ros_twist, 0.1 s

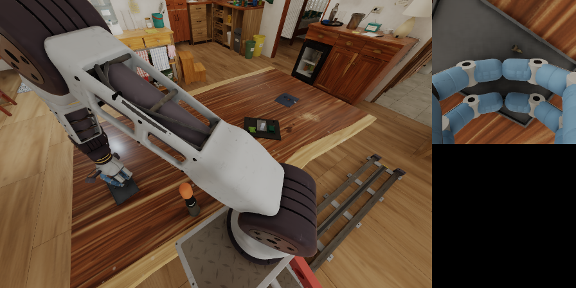R 754 342 774, -11 9 -99, 73 68 -2, 0, tips 19 -8 130, 18 6 130, -18 8 131, -18 -9 131. Base. Head -34 50. Camera 273 147 1383, 53 -36 -77, -56 -83 0

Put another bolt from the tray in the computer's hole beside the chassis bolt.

twist: {linear: {x: -0.009, y: 0.005, z: -0.009}, angular: {x: 0.00, y: 0.00, z: 0.00}}
gripper: {position: 0.000}
thumb: {thumb_x: 0.000, thumb_y: 0.000, thumb_z: 0.000}
index: {index_x: 0.000, index_y: 0.000, index_z: 0.000}
middle: {middle_x: 0.000, middle_y: 0.000, middle_z: 0.000}
ring: {ring_x: 0.000, ring_y: 0.000, ring_z: 0.000}
cmd_vel: {linear: {x: 0.000, y: 0.000}, angular: {z: 0.00}}
head: {pan: 0.00, tilt: 0.00}
